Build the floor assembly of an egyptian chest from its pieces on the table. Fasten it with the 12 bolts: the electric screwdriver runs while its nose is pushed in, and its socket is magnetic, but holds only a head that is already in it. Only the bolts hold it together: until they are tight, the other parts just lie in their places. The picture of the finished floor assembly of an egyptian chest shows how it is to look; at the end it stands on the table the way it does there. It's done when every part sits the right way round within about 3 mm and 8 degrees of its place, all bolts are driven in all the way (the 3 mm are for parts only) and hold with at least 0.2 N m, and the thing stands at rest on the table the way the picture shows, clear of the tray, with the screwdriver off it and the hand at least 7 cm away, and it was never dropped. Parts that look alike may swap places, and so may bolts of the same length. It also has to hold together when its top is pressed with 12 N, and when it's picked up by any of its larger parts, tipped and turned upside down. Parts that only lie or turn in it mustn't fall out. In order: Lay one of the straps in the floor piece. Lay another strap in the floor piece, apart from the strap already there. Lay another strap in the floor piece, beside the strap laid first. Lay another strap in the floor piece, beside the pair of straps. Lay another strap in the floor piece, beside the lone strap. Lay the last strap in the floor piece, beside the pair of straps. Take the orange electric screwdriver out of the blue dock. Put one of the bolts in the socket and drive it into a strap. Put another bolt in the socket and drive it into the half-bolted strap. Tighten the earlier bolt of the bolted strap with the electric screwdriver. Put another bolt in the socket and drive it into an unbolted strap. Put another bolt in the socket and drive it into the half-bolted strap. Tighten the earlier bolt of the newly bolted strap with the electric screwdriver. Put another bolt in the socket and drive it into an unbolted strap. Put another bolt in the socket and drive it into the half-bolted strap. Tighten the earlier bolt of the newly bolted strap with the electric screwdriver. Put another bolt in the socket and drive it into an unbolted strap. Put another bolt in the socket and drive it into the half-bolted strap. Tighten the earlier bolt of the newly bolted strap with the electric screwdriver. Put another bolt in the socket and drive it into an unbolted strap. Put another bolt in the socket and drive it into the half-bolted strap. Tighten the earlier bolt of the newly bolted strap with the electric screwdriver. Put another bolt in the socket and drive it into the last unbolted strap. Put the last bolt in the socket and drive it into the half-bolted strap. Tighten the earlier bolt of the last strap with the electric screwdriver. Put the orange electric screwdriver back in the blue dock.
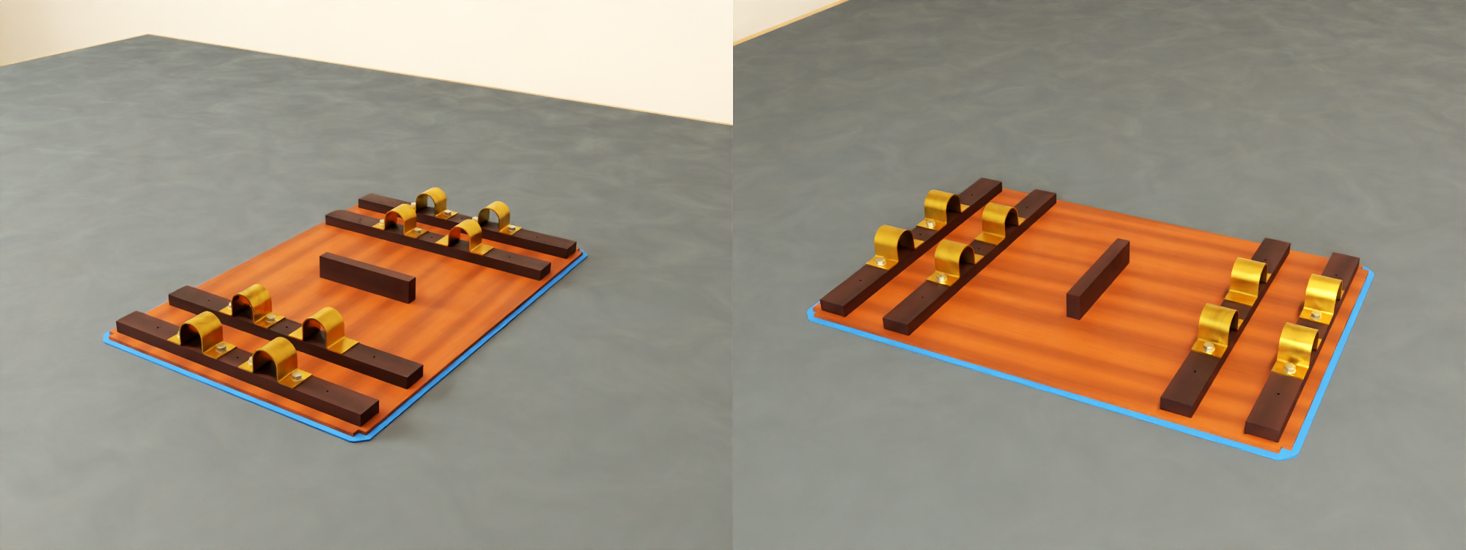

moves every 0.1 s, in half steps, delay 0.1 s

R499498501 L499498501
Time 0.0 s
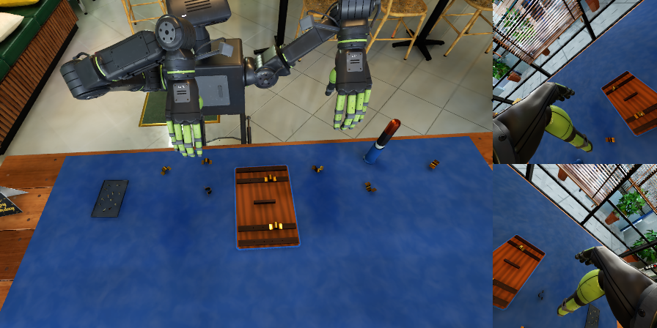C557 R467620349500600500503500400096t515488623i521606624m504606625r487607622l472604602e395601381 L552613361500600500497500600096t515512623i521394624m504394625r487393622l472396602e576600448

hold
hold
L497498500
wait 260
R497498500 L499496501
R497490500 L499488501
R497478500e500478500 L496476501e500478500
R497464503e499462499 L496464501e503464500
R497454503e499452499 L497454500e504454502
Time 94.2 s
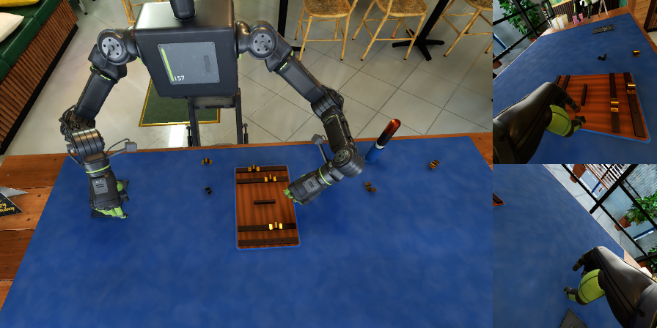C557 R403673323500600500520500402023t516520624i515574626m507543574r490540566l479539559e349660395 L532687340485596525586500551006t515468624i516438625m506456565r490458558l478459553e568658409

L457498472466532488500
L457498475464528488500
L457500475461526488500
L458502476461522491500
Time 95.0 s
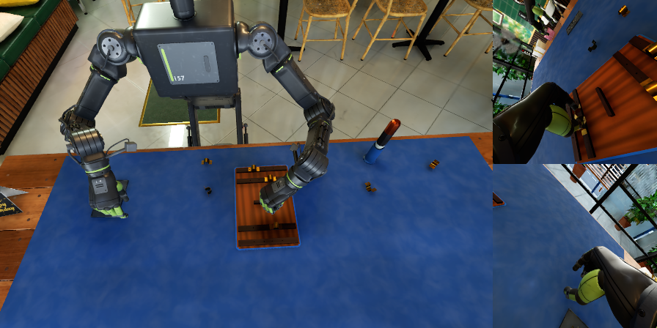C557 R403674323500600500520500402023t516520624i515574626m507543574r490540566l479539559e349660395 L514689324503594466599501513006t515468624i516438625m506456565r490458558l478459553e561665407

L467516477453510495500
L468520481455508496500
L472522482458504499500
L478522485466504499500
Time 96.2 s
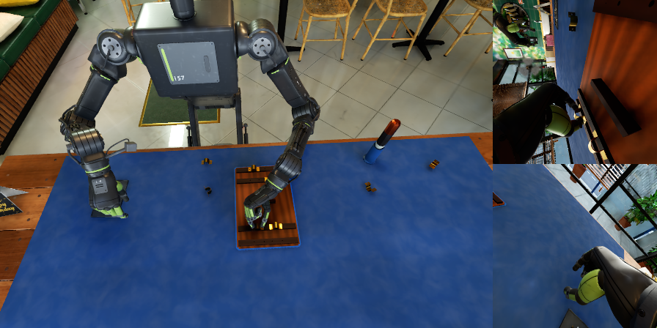C557 R403674323500600500520500402023t516520624i515574626m507543574r490540566l479539559e349660395 L504697315503566425600501504006t515468624i516438625m506456565r490458558l478459553e554674418

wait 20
Lt500494499
hold
hold
hold
L500500503500502500500
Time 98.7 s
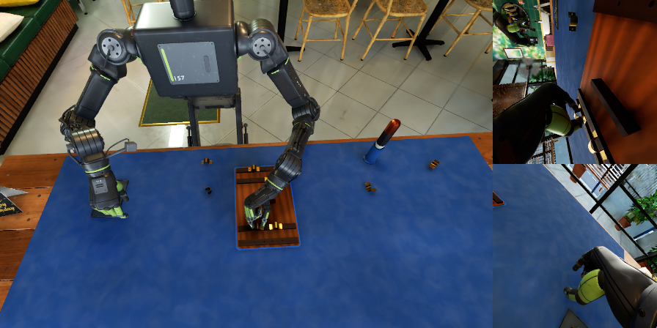C557 R403674323500600500520500402023t516520624i515574626m507543574r490540566l479539559e349660395 L504697315503566425600501504006t515468624i516438625m506456565r490458558l478459553e554674418

L501502504
L504504504499502499500
L504506507497502500500
L503506506
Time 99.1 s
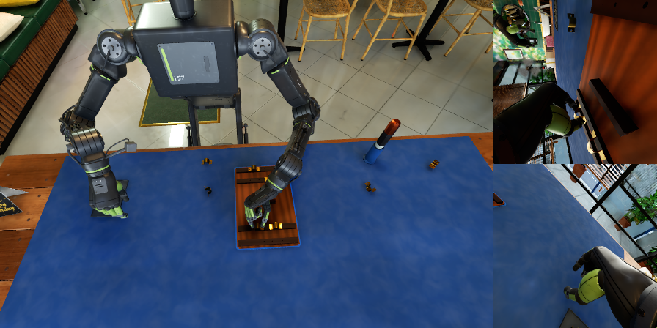C557 R403674323500600500520500402023t516520624i515574626m507543574r490540566l479539559e349660395 L504698316502566425600501503006t515468624i516438625m506456565r490458558l478459553e554674419

L501504501500502500500
L500502500
hold
hold
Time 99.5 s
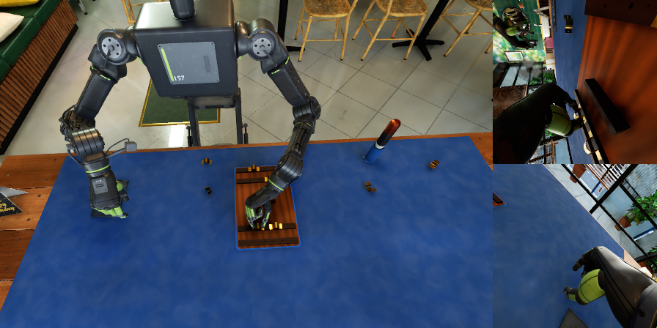C557 R403674323500600500520500402023t516520624i515574626m507543574r490540566l479539559e349660395 L504700316501566425600501502006t515468624i516438625m506456565r490458558l478459553e554674419

L500498503i501505499
hold
hold
hold
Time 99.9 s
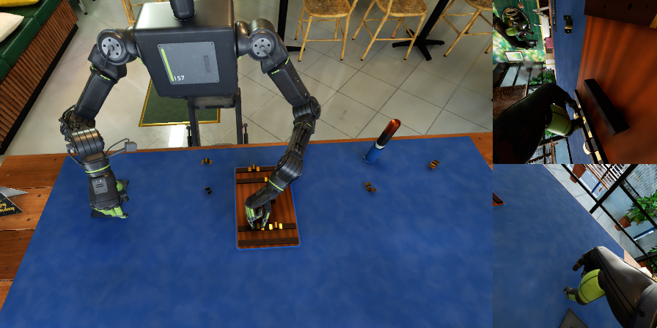C557 R403674323500600500520500402023t516520624i515574626m507543574r490540566l479539559e349660395 L504700316501566425600501502006t515468624i516438625m506456565r490458558l478459553e554674419

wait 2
Lt500497499i500503499
Lt500499500i500501500
Lt500502500i500498500
Lt500504500i500496500
Lt500508500i500492500m500500501r500500501l500500501
Lt500510500i499491500m500502504r500500502l500501503
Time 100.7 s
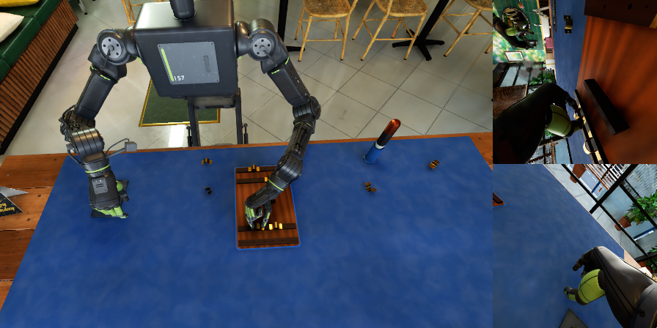C557 R403674323500600500520500402023t516520624i515574626m507543574r490540566l479539559e349660395 L504700316501566425600501502011t515471624i516435625m506456565r490458558l478459553e554674419

Lt500507500m500502504l500501504
Lm500500506r500500502l501501504
Li500499500m500499505r500500502l501501503
Lr500500502l500500502
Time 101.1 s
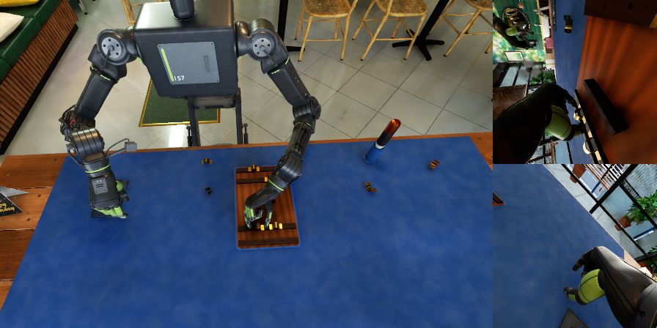C557 R403674323500600500520500402023t516520624i515574626m507543574r490540566l479539559e349660395 L504700316501566425600501502022t515479624i515427625m506457572r490459561l479461558e554674419

Lr500500502l500500502
L500496503m500500501r500500502
L500494503r500500502
L501492501
L501488504r500501501
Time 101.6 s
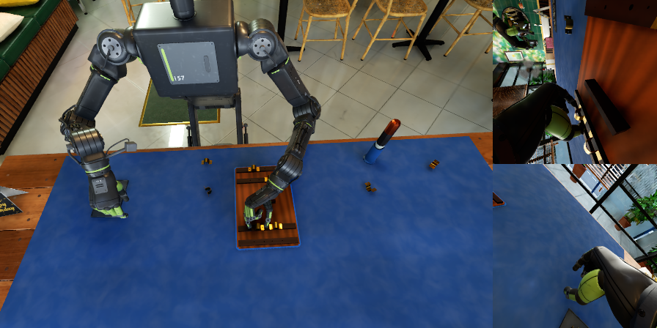C557 R403674323500600500520500402023t516520624i515574626m507543574r490540566l479539559e349660395 L504699316501566425600501502023t515479624i515427625m506457574r490459564l478461560e555674419

L500480508r500501501
L500476514
L500476514r500500501
L500482508r500500501
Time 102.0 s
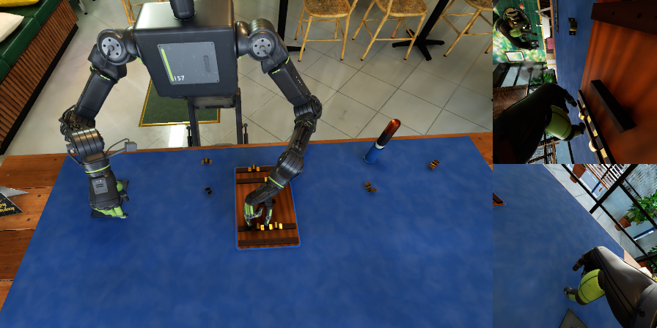C557 R403674323500600500520500402023t516520624i515574626m507543574r490540566l479539559e349660395 L504696318501566425600501502023t515479624i515427625m506457574r490460565l479461560e556673420

L500490506
hold
hold
hold
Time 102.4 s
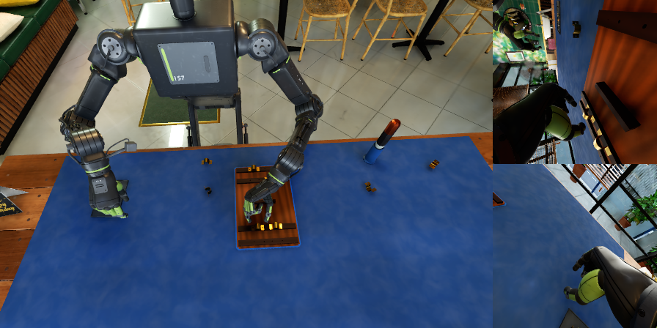C557 R403674323500600500520500402023t516520624i515574626m507543574r490540566l479539559e349660395 L504694319501566425600501502023t515479624i515427625m506457574r490460566l479461560e557672420

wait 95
L494492508500506500500i500501500
L487486515500512500500t500499500
L474482525499522499500t500496500i500504500r500500499l500500499
L458478537497536500500t501495499i501506499m500500497r500500497l501500497e509490492
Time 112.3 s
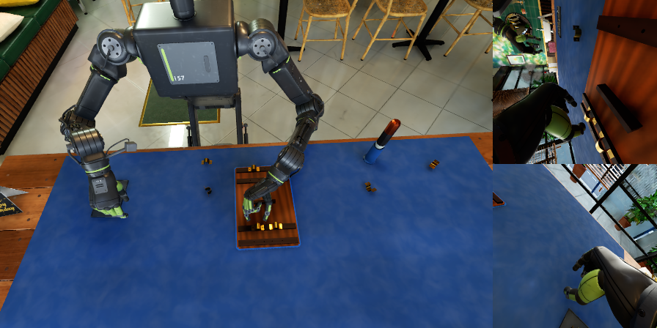C557 R403674323500600500520500402023t516520624i515574626m507543574r490540566l479539559e349660395 L503693320497566425600501497022t515479624i515427625m507457574r490460566l479461560e558671420

L445476550499548501500t500500501i500501500m500500501r500501500l501500500
L435480556499556501500t500502500i500498500m500500501r500500501l500500501
L429488559499560501500
L426498562499564501500t500501500
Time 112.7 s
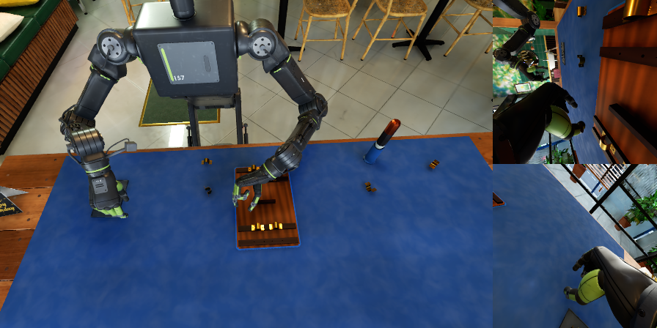C557 R403673323500600500520500402023t516520624i515574626m507543574r490540566l479539559e349660395 L488688331469565430592500460020t515478624i515429625m507457574r490460566l479461559e559669415

L426510562500564500500
L428520560500562500500
L436524552500554503500
L447526545500546503500
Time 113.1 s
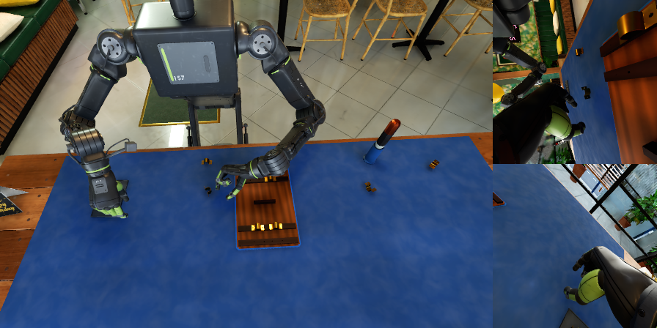C557 R403674323500600500520500402023t516520624i515574626m507543574r490540566l479539559e349660395 L474690343444564448568500427021t515478624i515428625m507457574r490460566l478461560e555670409

L461522534500534500500
L475514521500520500500
L487506510500510500500
L497502506
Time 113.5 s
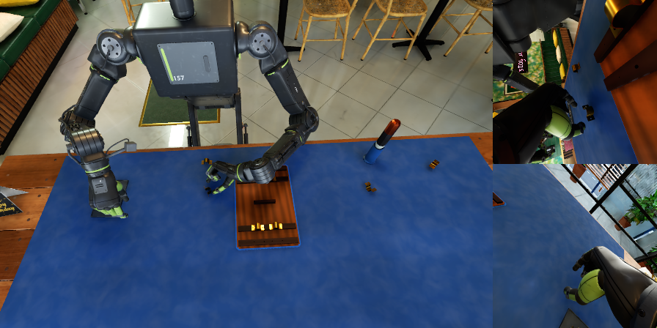C557 R403674323500600500520500402023t516520624i515574626m507543574r490540566l479539559e349660395 L464695351431563464547500412021t515478624i515428625m507457574r490460566l478461560e549672404

hold
hold
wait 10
L499500501
L499506501
